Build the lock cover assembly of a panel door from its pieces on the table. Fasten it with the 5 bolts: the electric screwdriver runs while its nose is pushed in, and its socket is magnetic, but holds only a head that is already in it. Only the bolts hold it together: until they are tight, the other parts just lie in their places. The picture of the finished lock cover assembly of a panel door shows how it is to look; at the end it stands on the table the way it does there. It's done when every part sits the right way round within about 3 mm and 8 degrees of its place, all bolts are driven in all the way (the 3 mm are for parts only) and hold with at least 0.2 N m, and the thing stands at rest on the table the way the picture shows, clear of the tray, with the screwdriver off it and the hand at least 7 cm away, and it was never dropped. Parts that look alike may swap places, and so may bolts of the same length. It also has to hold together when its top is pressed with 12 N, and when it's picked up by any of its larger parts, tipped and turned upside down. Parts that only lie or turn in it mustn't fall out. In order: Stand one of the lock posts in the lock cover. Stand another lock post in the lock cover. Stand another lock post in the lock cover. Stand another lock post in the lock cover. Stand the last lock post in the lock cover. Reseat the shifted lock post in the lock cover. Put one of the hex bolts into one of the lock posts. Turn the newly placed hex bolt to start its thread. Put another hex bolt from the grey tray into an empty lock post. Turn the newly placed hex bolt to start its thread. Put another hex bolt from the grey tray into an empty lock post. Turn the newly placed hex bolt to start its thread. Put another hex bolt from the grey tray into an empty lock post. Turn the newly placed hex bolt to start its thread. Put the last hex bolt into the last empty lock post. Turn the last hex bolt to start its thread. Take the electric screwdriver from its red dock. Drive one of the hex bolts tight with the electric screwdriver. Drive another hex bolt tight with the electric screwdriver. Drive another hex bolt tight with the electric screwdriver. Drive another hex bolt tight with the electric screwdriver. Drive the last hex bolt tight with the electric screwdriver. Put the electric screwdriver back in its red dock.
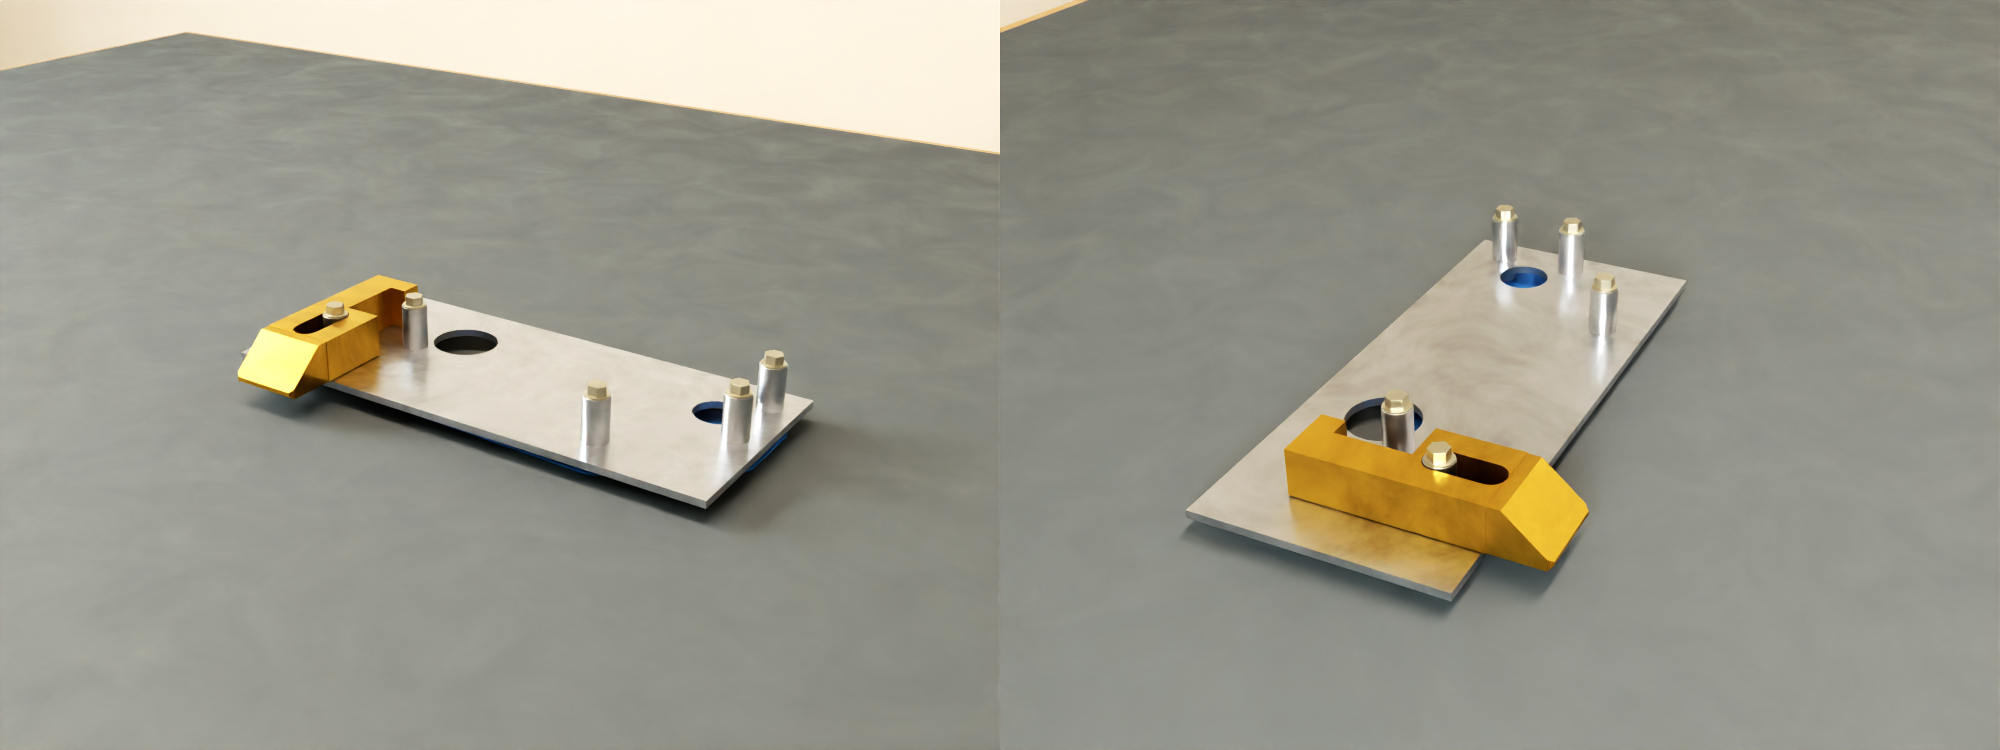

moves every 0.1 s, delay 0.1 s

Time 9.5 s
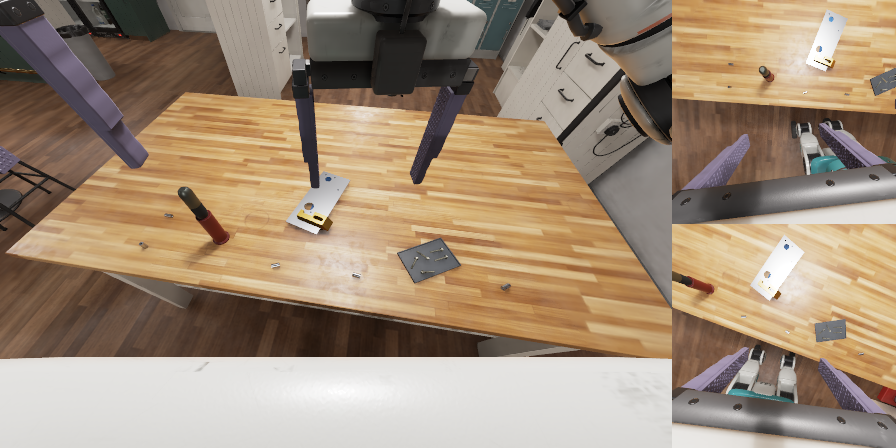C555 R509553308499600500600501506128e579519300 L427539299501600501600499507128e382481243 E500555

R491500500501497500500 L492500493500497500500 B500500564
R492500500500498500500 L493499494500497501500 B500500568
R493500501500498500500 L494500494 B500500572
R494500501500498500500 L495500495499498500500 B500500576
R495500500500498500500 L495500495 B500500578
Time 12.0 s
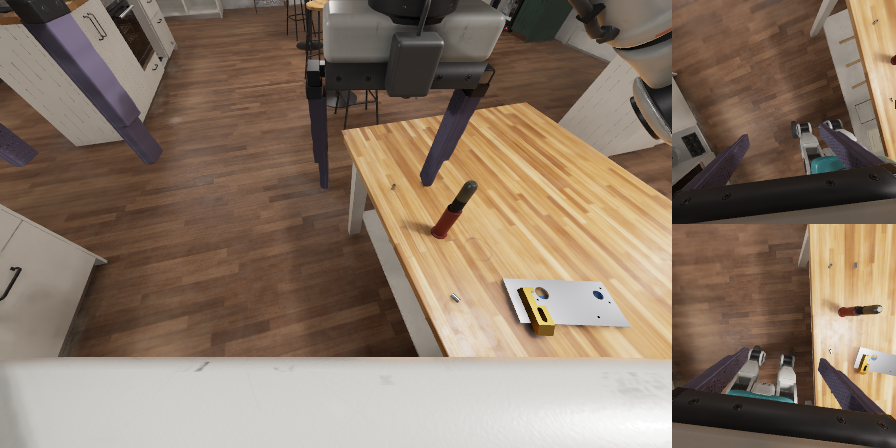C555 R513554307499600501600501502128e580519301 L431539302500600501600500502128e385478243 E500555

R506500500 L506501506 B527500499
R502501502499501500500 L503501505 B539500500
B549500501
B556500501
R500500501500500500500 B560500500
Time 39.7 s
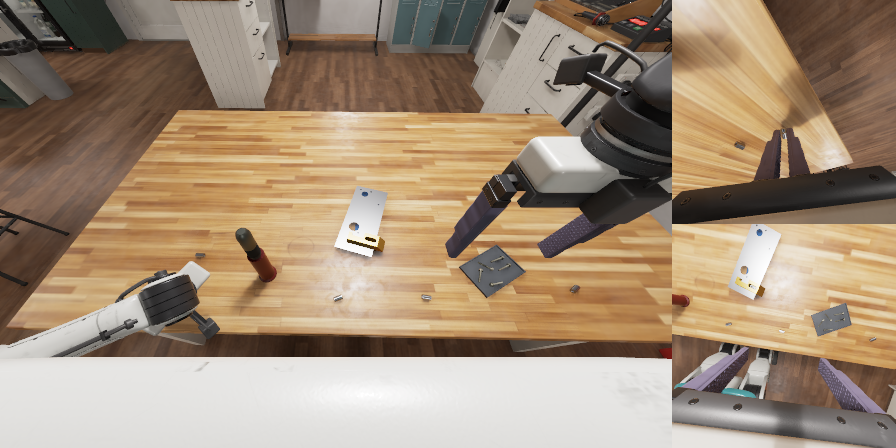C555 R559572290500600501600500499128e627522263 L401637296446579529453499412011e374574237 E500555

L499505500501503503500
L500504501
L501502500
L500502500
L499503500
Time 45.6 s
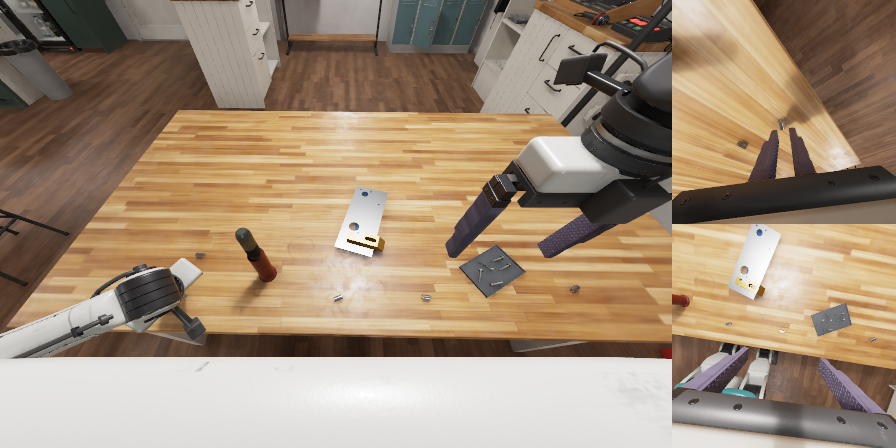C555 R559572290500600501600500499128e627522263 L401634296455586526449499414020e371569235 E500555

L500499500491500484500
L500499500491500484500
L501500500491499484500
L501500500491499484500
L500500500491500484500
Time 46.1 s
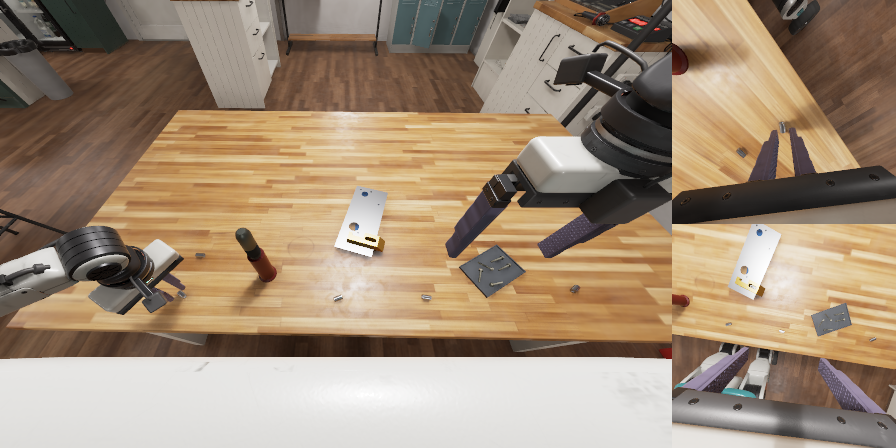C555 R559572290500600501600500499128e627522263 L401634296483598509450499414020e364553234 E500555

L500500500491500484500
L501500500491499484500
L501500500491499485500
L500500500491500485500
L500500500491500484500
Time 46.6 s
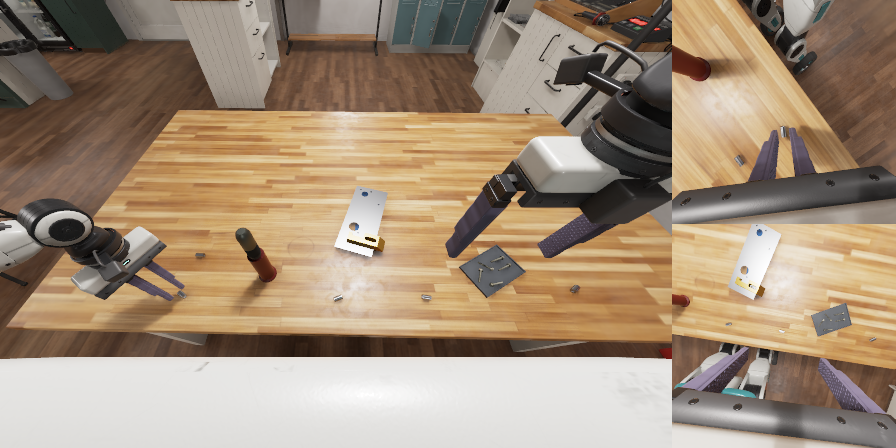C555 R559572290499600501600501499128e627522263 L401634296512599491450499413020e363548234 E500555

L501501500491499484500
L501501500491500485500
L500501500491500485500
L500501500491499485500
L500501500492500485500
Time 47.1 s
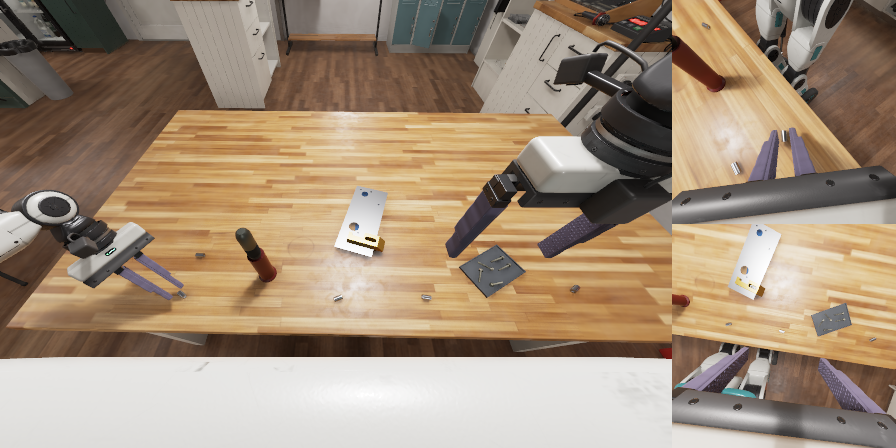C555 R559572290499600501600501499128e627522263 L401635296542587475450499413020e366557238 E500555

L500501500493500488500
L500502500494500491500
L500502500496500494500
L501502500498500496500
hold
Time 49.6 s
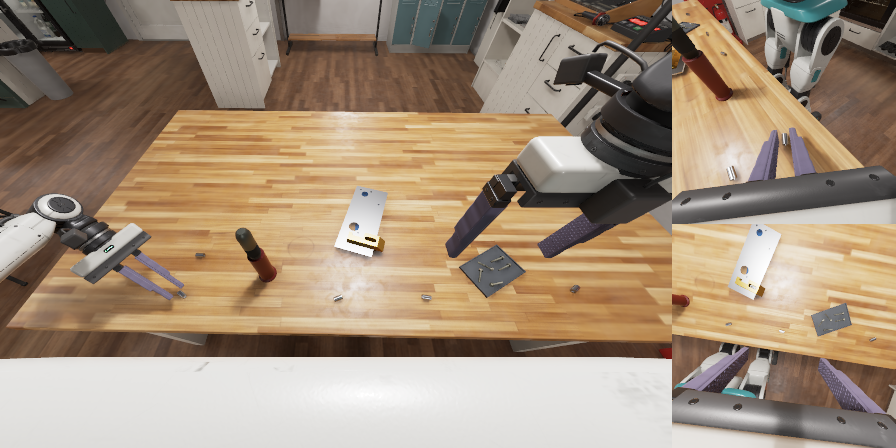C555 R559572290500600501600500499128e627522263 L401636296558574466450499413020e371567246 E500555

L500509500
L500511500
L499509500
L500505500
L500502500
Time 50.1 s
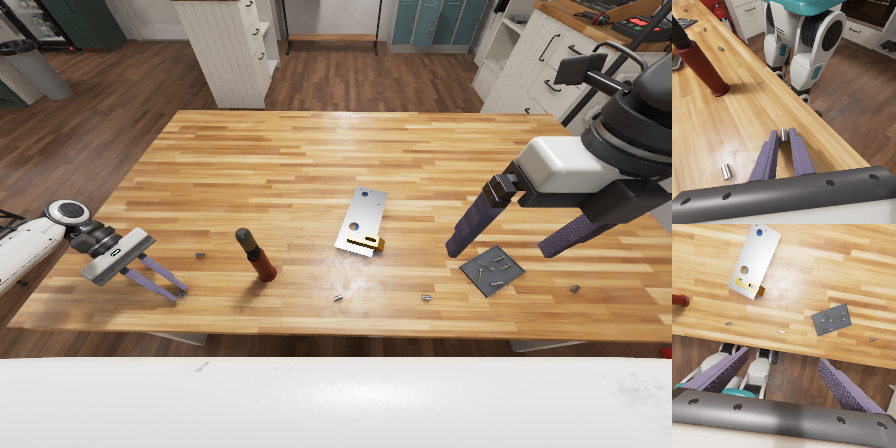C555 R559572290500600501600500499128e627522263 L401640296558574466450499413020e373569247 E500555

hold
hold
L500500500500500500480
hold
hold
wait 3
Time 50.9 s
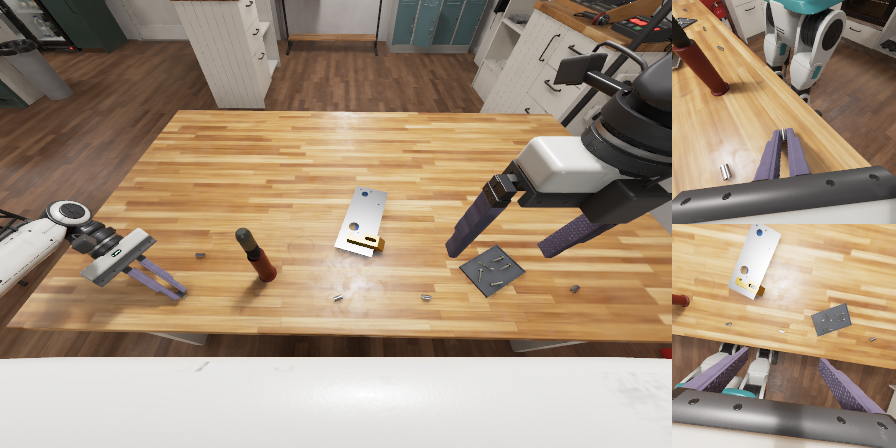C555 R559572290500600501600500499128e627522263 L401641296558574466450499413012e373569247 E500555

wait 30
L501496501500500501500
L502492501501501502500
L504484504502503503500
L508476508503505505500
L515471516505507507500
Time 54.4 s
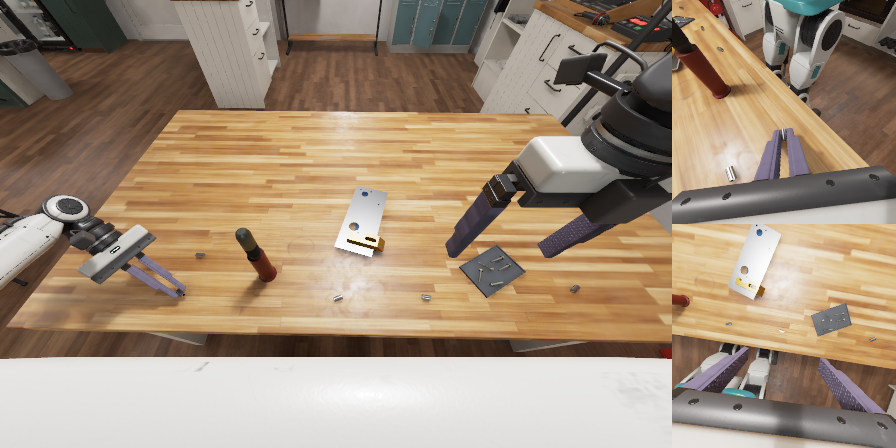C555 R559572290500600501600500499128e627522263 L402637297555576466449499414011e372567246 E500555

L522469522506509509500
L527472528507510510500
L530477533509510510500e511497532
L533481534509510510500e513492535
L534484534509510510500e516492537
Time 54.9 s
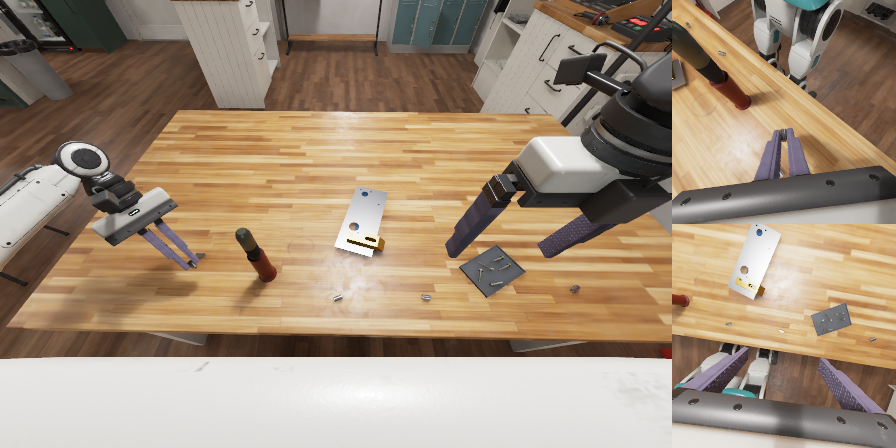C555 R559572290500600501600500499128e627522263 L415621311535589469435499424011e375565257 E500555

L537487534510510509500e519490537
L539488534511510508500
L540490533512511508500e525493535
L540494532512511508500e526490534
L541495531512510508500
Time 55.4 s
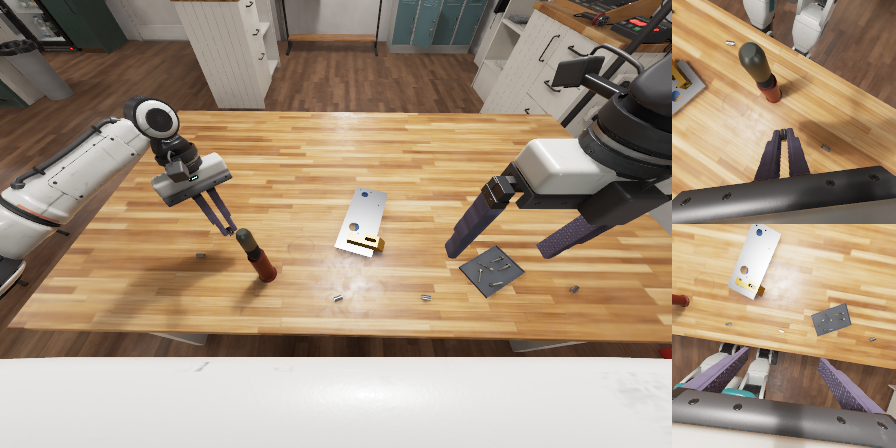C555 R559573290500600501600500499128e627522263 L436614329512598482421499439011e387561278 E500555

L542495529512510507500
L544496528512510507500
L546497527513510506500
L546499525513511505500
L546499523513511505500
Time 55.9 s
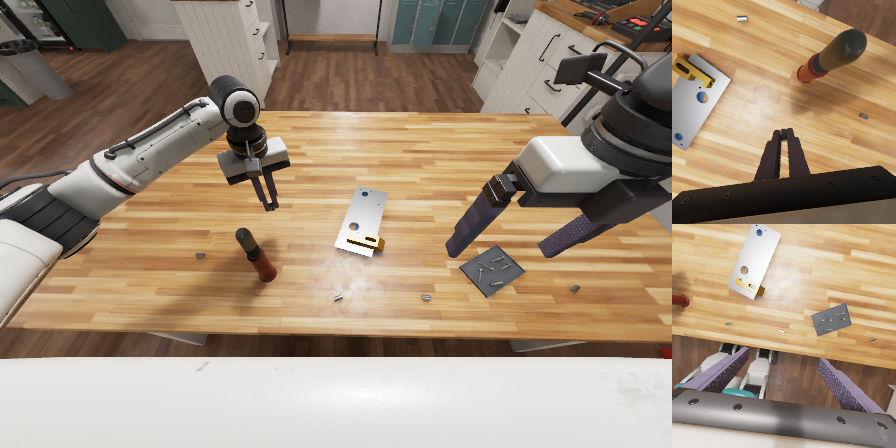C555 R559572290500600501600500499128e627522263 L460612346497600504410499456011e406558293 E500555

L546499520514510505500
L546499518514510504500
L548502517514511503500
L550504517514511503500
L550506516514511502500
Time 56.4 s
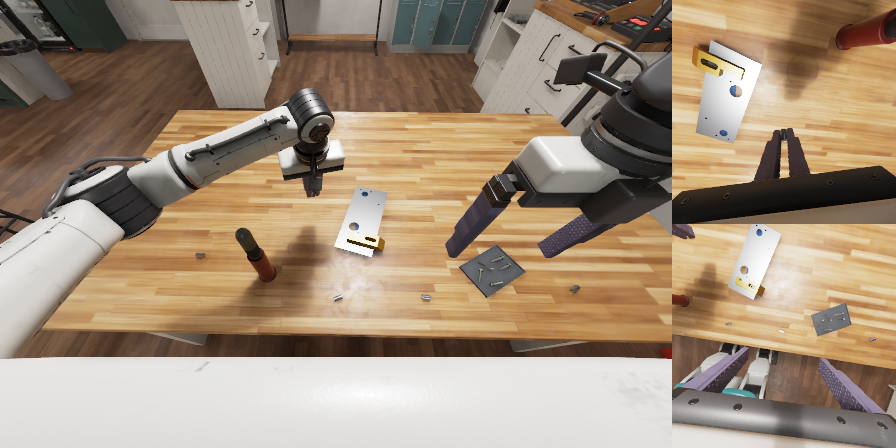C555 R559572290500600501600500499128e627522263 L487611357491595530403499475011e426557300 E500555

L550506514514511501500
L550509512514511501500
L550511511515511501500
L548517510515511500500
L544523508514510499500
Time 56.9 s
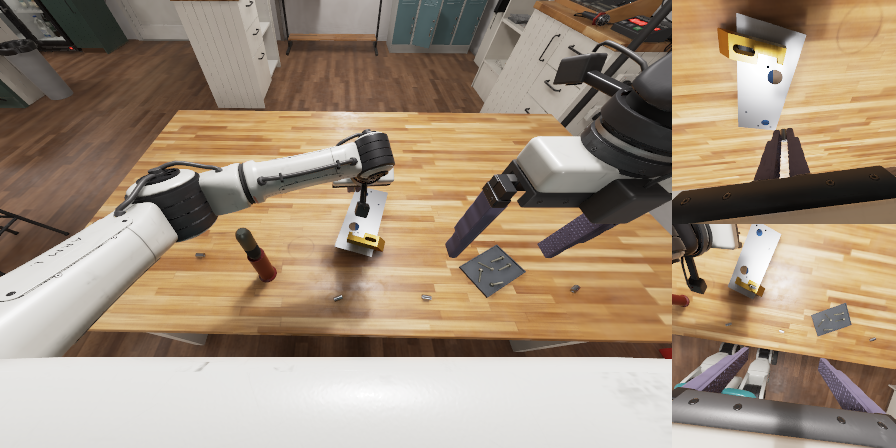C555 R559572290500600501600500499128e627522263 L515615364496583556400499495011e446559300 E500555

L536528506512509498500
L528531504510509498500
L518529503508507498500
L510524502505504499500
L503517501
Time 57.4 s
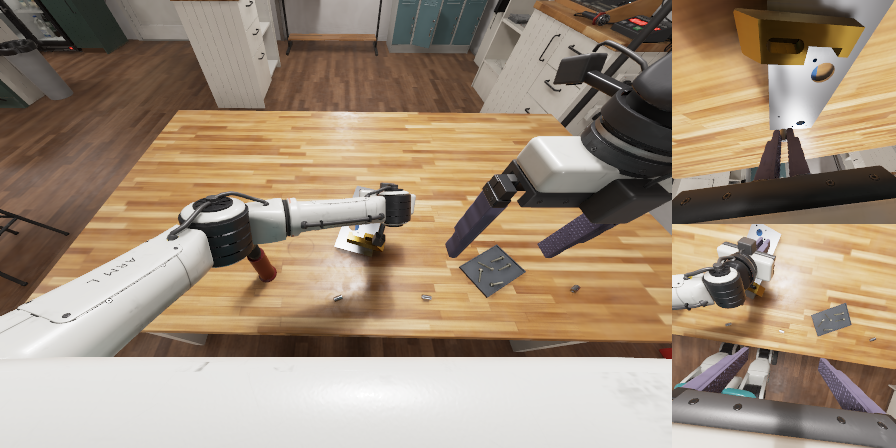C555 R559572290500600501600500499128e627522263 L534629367508568572401499512011e457567295 E500555

L501509500
L499504500
L499502500
hold
hold
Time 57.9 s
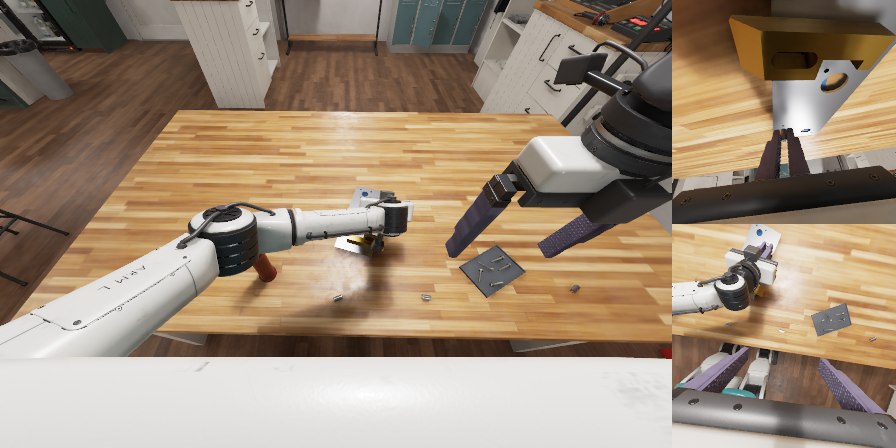C555 R559572290500600501600500499128e627522263 L535634368509567573401500513011e459569293 E500555

hold
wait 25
L500502500
L500504500
L500505500501500500500
L500504500
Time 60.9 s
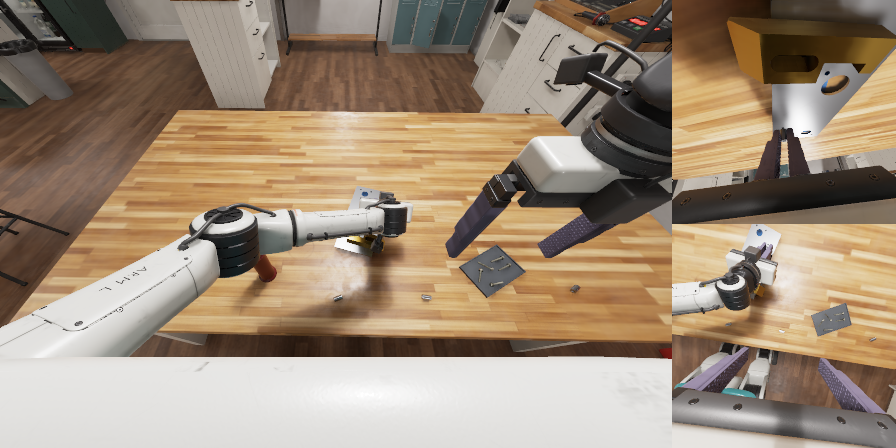C555 R559572290500600501600500499128e627522263 L534635368509567573401499513011e459569293 E500555

L500503500
hold
hold
L500501500499500500515
L500501500499500500509
hold
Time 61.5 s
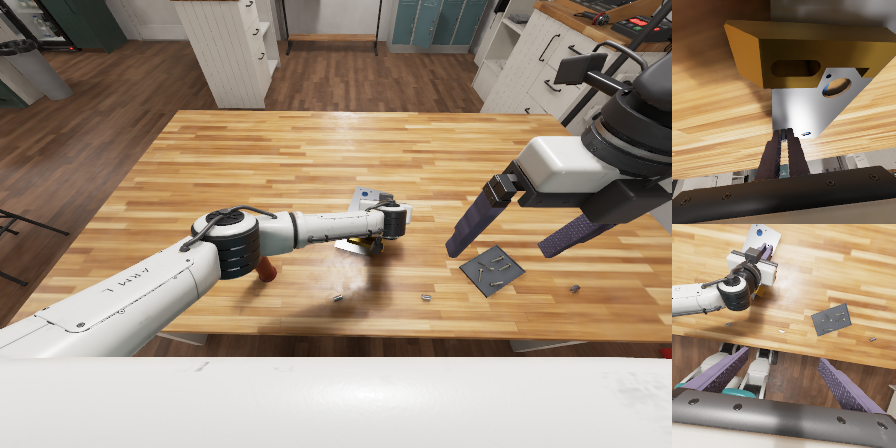C555 R559572290500600501600500499128e627522263 L534636368509567574401499513011e460570292 E500555

hold
L500501500
hold
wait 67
L500499500
L501497500
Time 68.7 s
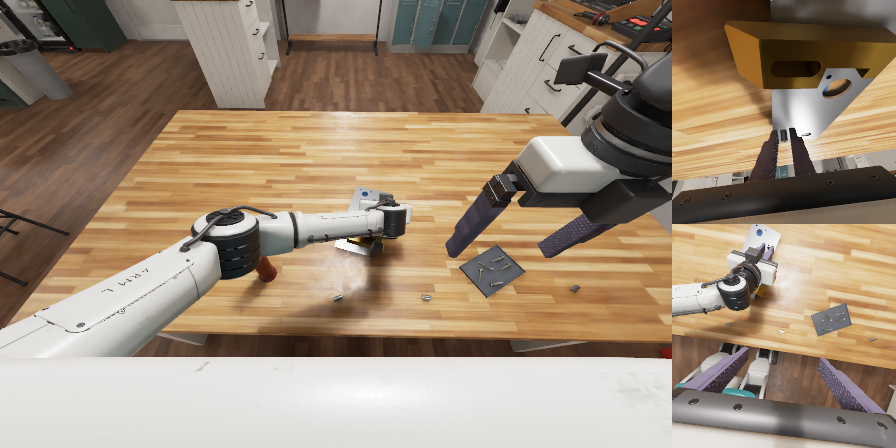C555 R559572290500600501600500499128e627522263 L534637368509567573401500513020e460570292 E500555

L501494500
L500490500
L498486500
L495483500498498500500
L490483499495496500500
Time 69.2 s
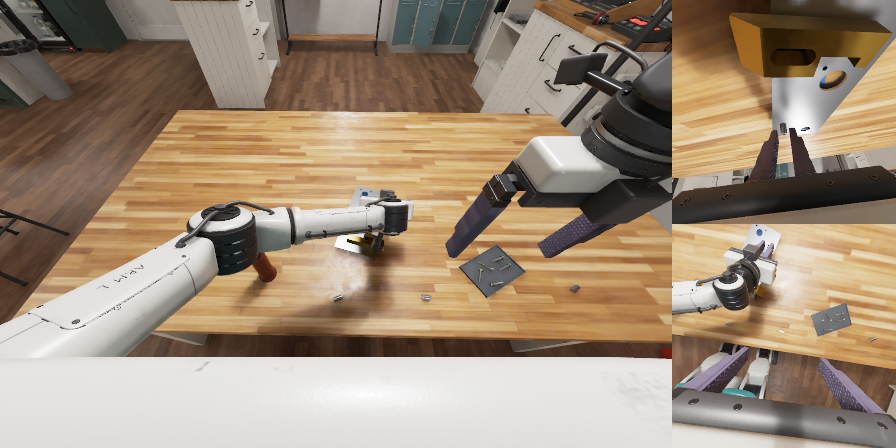C555 R559572290500600501600500499128e627522263 L534632368509567573401500513020e458568294 E500555

L485486499492495501500
R500501501500500500460 L478490498490493501500
R499503505500500500460 L472494495487491501500
R496506511500500500460 L468496494485490500500
R493510520500500500460 L467498495485490500500
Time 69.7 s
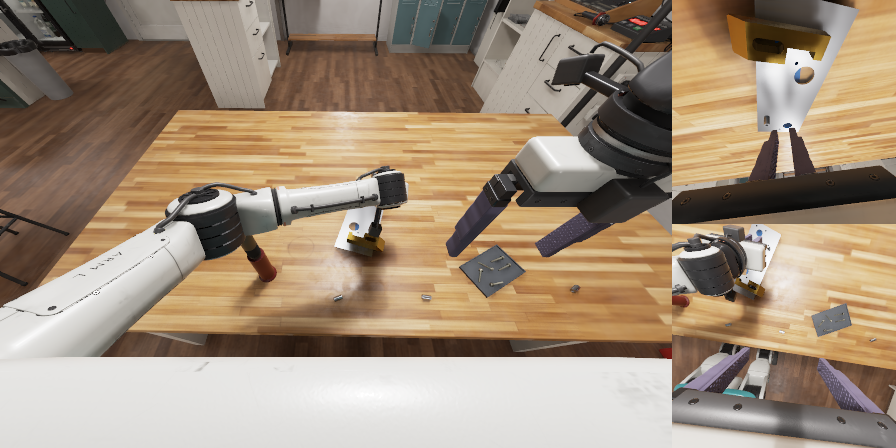C555 R559573291499600501600501499113e627522264 L524625367501579562400500501020e453564297 E500555

R491514529500500500460 L466499495485489499500
R489518537500500500460 L467498494485489499500
R487519543500500500460e482503525 L467499493485490498500
R486518545501500500460 L467500492485490497500
R485516546501500500471 L468500491485489497500
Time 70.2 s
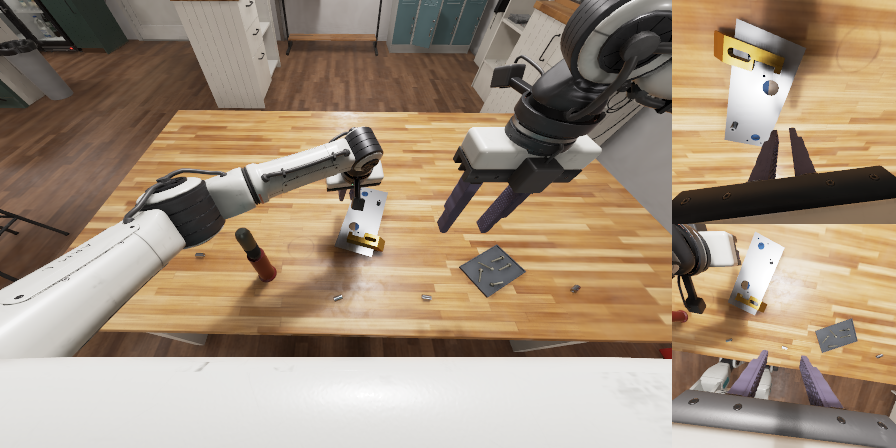C555 R554581308499600500600501499048e620523275 L505624363493593536402500481020e444561300 E500555

R485516547 L469499490486489497500
R486517548 L469500489486490496500
R486518547502501500500 L469501487486490495500
R486519545 L469502486486490495500
R485521544 L469502485486490494500
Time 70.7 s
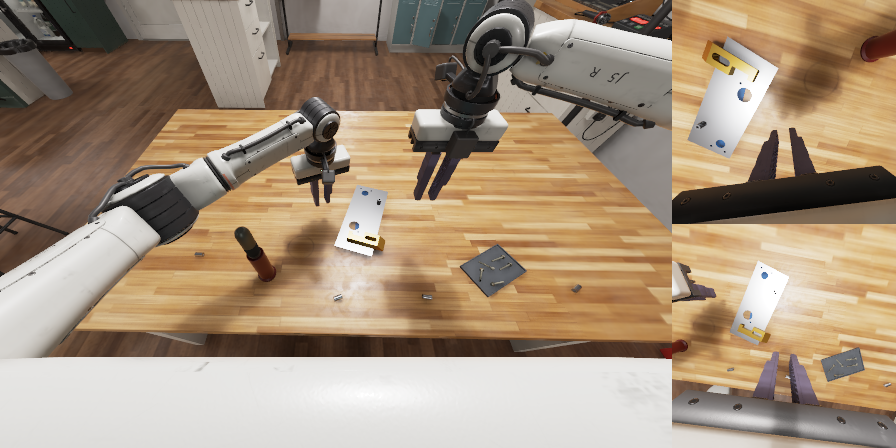C555 R546590334500600499600500499019e605527290 L488623357497600508407500462020e434561300 E500555

R485523543 L469502484486489493500e477501495
R486526541 L469502484487489493500
R487531538 L470502483487490493500
R490536534 L473501481487490492500
R492539528 L474501480488490491500
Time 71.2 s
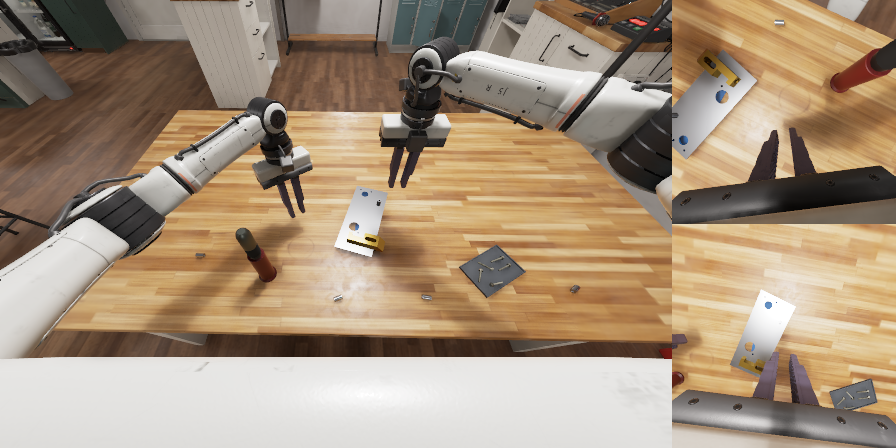C555 R538605357500600500600500499019e586534300 L470626349511598483417500444020e421564297 E500555

R493541521 L475502479488490491500
R494539514 L476503478488490490500
R496532509 L476503478489490490500
R498522506 L476502478489490490500
R499513504 L476502478490490489500
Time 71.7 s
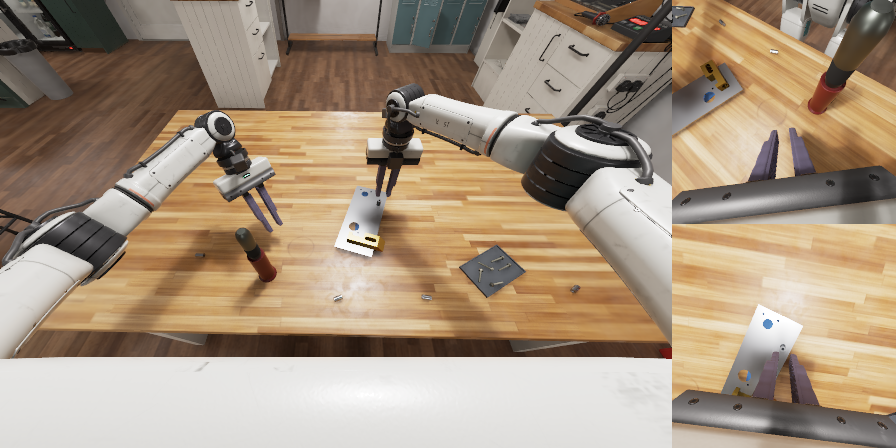C555 R535626367500600500600500499019e571545303 L456627337534588467430500429020e406569288 E500555

R500507502 L476504477490490489500
L477505476490490488500
L478505475491490488500
L478506474492490488500
L479508475493490487500
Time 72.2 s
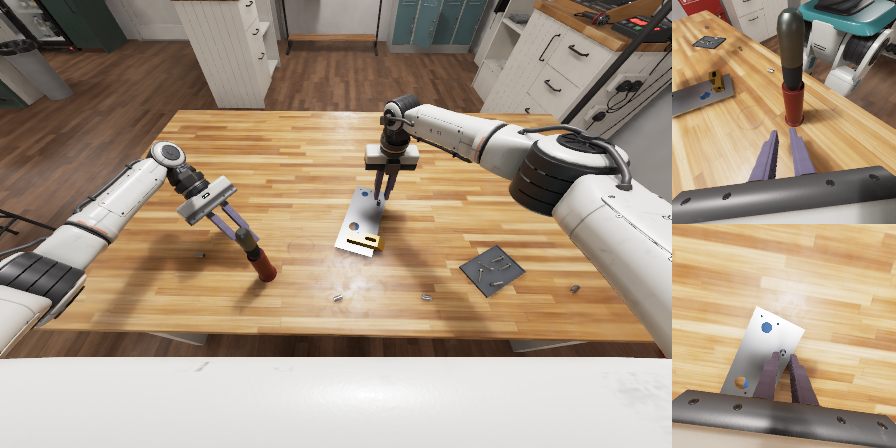C555 R534630368500600501600500499019e569547303 L443629324559571461445500416020e393574275 E500555

L481509476493490487500
L484510479493491488500
L487510483495493490500
L491509487497495493500
L495507492498497496500
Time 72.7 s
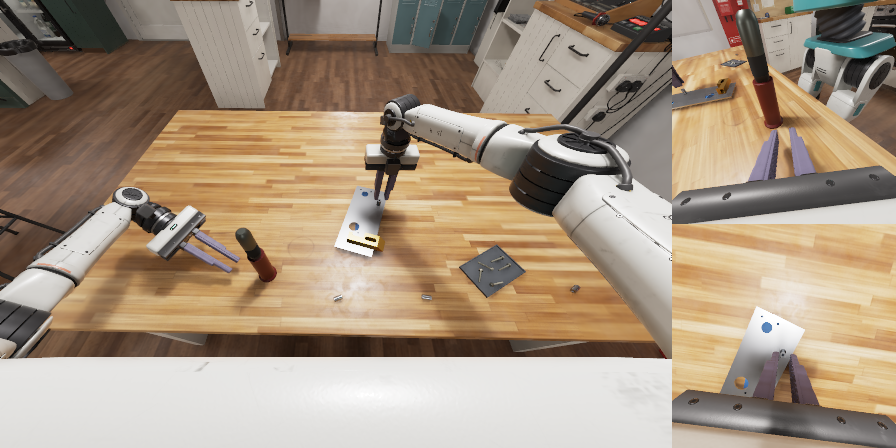C555 R534630368500600501600500499019e569547303 L433634312580550466461500408020e387579261 E500555

L498505497499499498500
hold
L500500500
hold
hold
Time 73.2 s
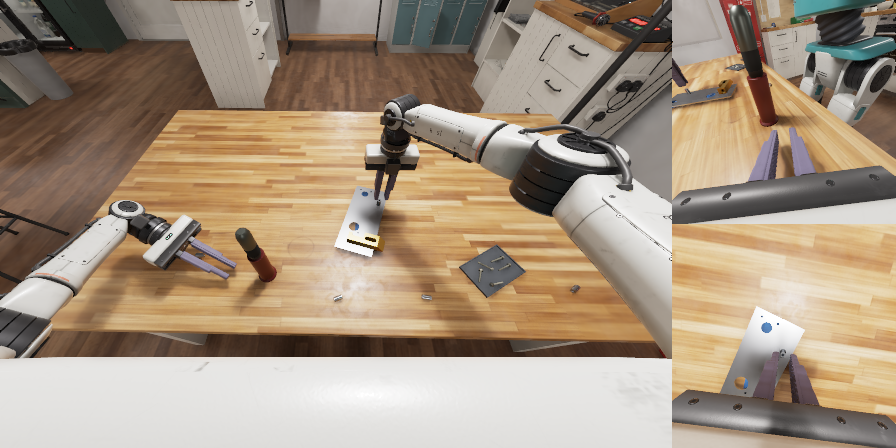C555 R535630368500600501600500499019e569547303 L432636309583546467463500407020e387580260 E500555

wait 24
R500501500
R499503501
R498506501
R498509501500501500500
R500511501
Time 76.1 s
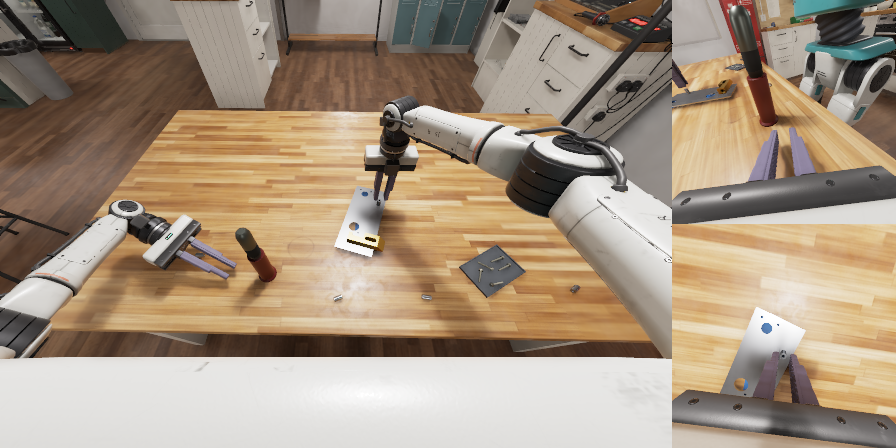C555 R534631368500600501600500499019e568548303 L432636309582546467463500407020e387580260 E500555

R500509500500500500500
R499505500
hold
hold
R501500500500500500480
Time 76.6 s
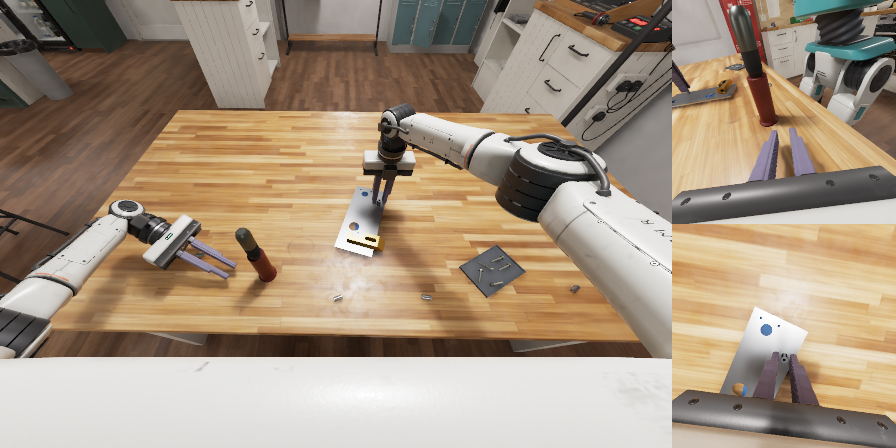C555 R534635369500600501600500498019e566550303 L432636309582546467463500407020e387580260 E500555

hold
R500500500
hold
hold
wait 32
R500498499
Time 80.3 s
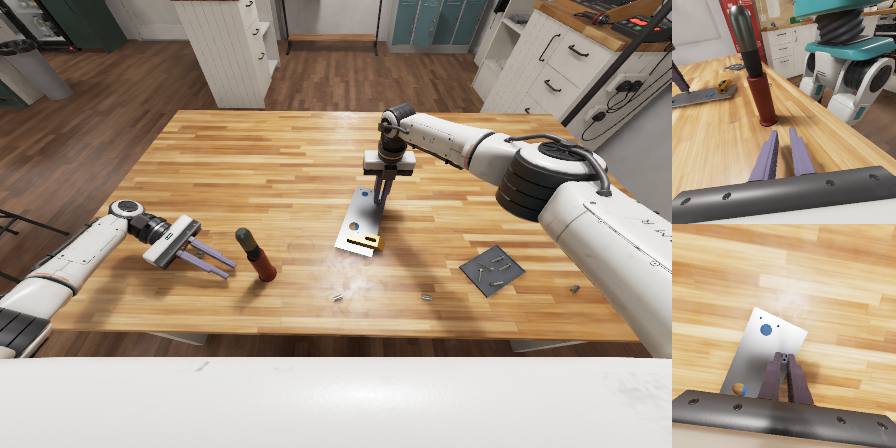C555 R534635369500600501600500498011e566550303 L432636309582546467463500407020e387580260 E500555

R499494498
R498488494500501500500
R496483487499502500500
R493480477499502500500
R489480468500503501500
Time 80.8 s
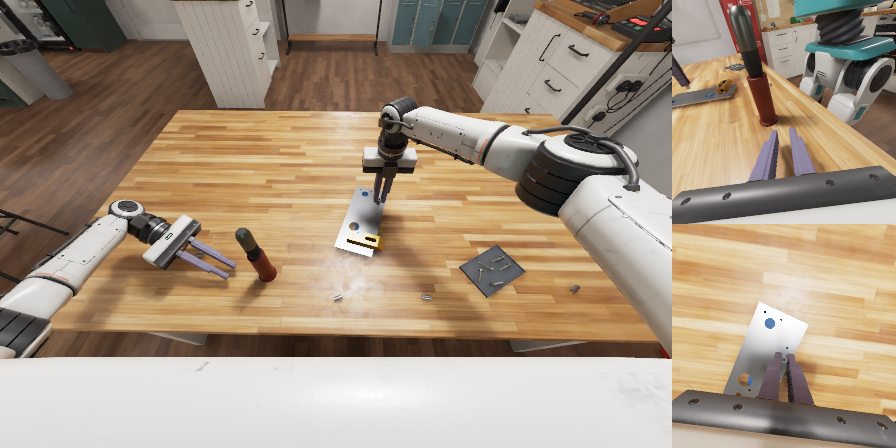C555 R532629364500600501600500496011e571547303 L432636309582546467463500407020e387580260 E500555

R487485460499504500500
R485492455499504500500
R484501455499504500500
R486506459499504501500
R489509468498503501500
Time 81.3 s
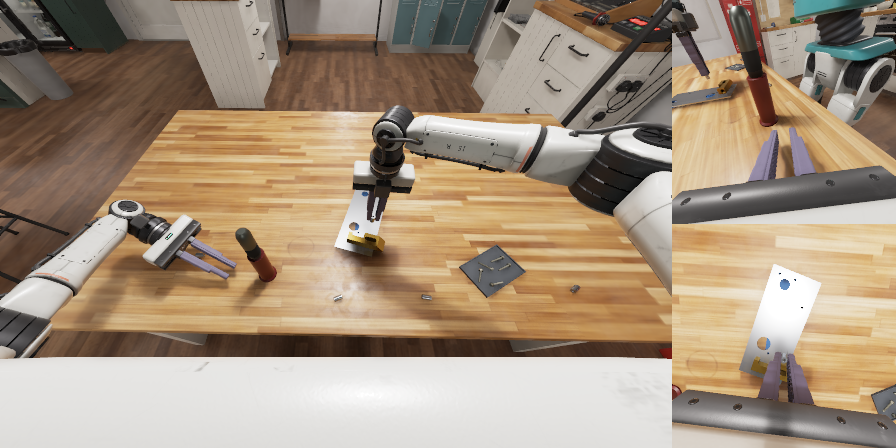C555 R524624342500600502599501489011e585543300 L432636309582546467463500407020e387580260 E500555

R492510478499502500500
R496509488
R498506495
R500503499
hold
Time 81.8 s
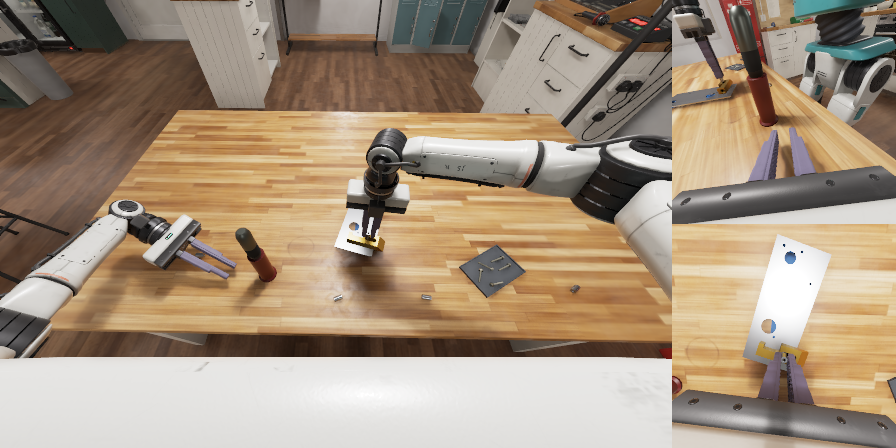C555 R521628333499600501599501486011e587546299 L432636309582546467463500407020e387580260 E500555

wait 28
R500501500
R500502500
R500503500
R501503500
R501503500
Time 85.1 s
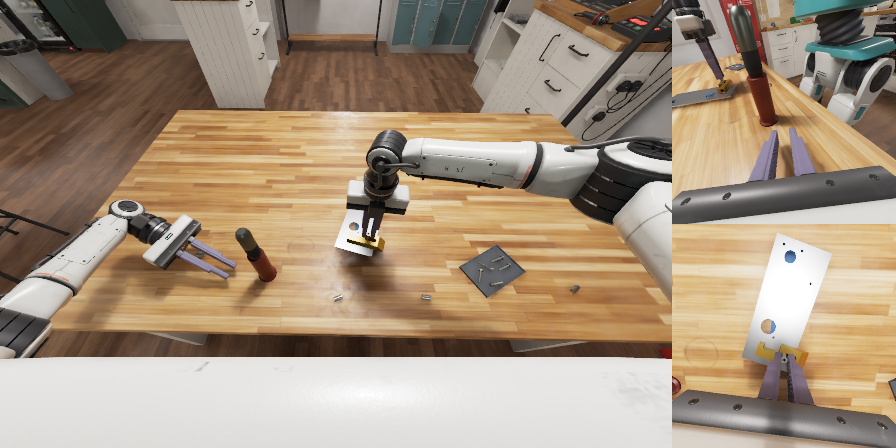C555 R522629333499600501599501486011e587546299 L432636309582546467463500407020e387580260 E500555

R500502500
hold
R500502500
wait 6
R499502500
hold
R499501499
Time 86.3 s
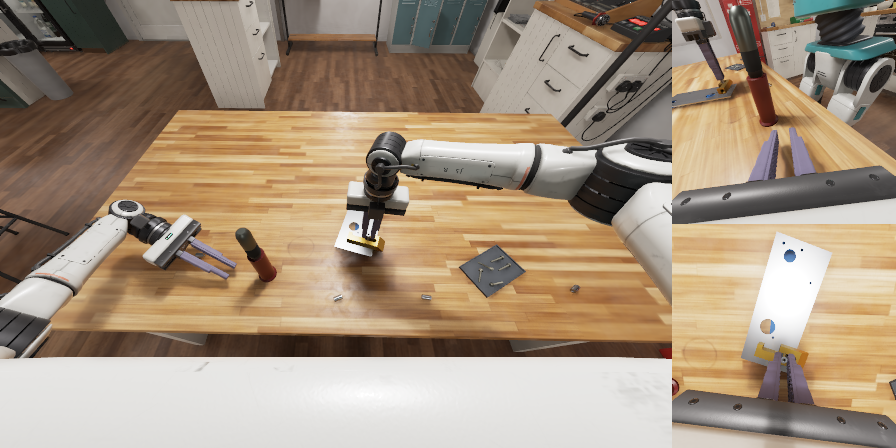C555 R522630333499600501599501486011e587547299 L432636310582546467463500407020e387580260 E500555

hold
hold
hold
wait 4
R500501500
R500503500
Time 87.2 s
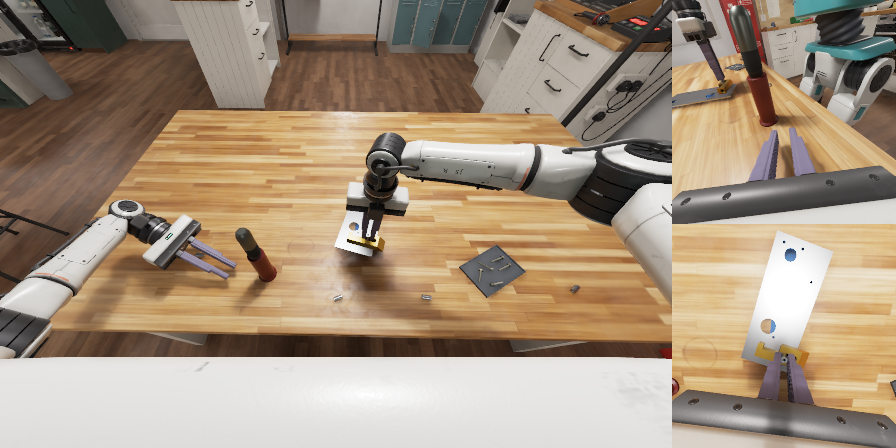C555 R521630333499600501599501486011e587547299 L432636309582546467463500407020e387580260 E500555

R500506500
R499507500
R499506500
R499505500
R500503500
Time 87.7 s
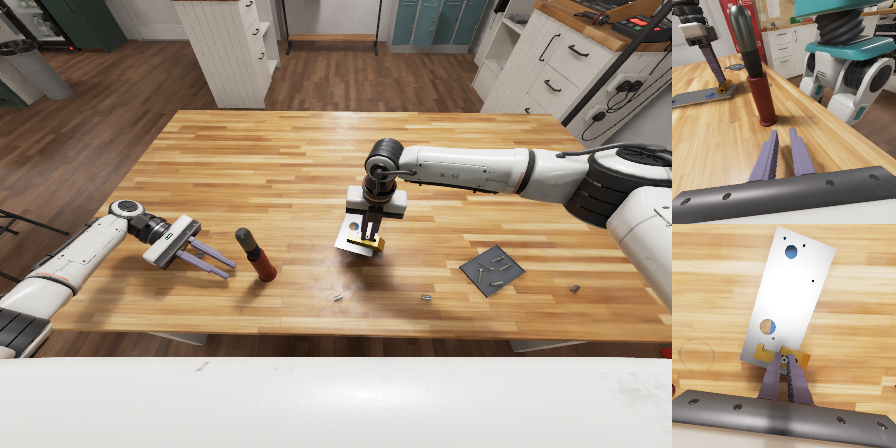C555 R521633333499600501599501486011e586548299 L432636309582546467463500407020e387580260 E500555

R500501500500501500514
R500500500500501500508
hold
hold
hold
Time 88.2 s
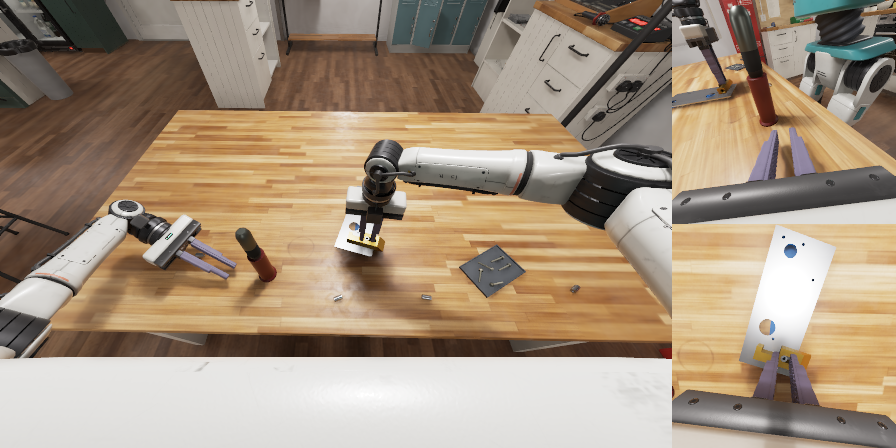C555 R521633333499600501599501486019e586548299 L432636309582546467463500407020e387580260 E500555

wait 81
R500499500 L499500500500500501500
R500497500 L498500501501499503500
R499493500 L496500502502498506500
R499489500 L494500503504498509500e486490489
R500485500 L492499505505497512500
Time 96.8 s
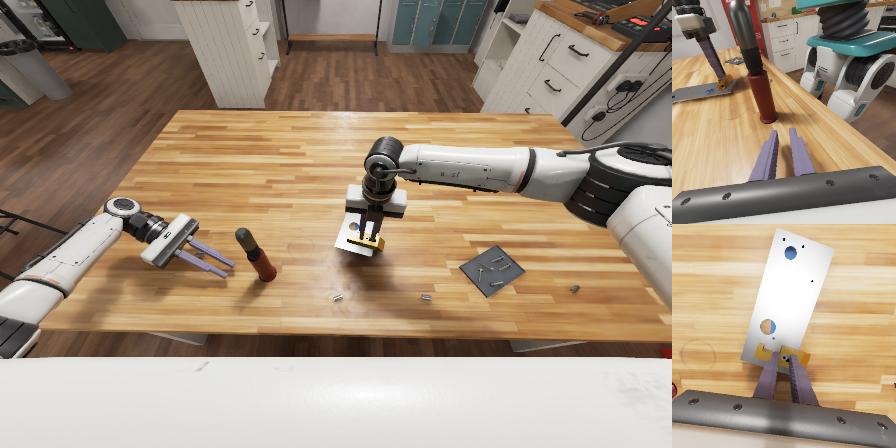C555 R521631333499600501599501486019e586548299 L430636310580553470465499406020e385579258 E500555

R501480499 L490498505505496515500
R504476496 L489498505505496517500
R508473492 L488498506505496517500
R513471486e518482494 L489498506505496516500
R518470480 L490498506505495516500
